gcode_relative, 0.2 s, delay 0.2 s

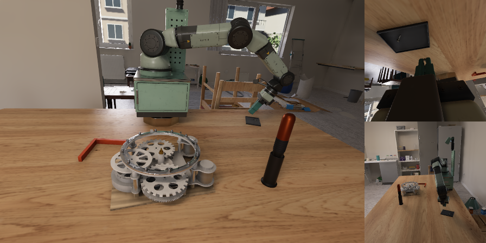R 60 485 833, -18 -47 -86, 92 -38 2, 6. Camera 930 -52 1158, -90 16 -40, 15 99 6

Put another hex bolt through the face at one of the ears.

G91 G1 X32.3 Y-32.0 Z11.5 A4.4 B-2.7 C-0.5 S0.2
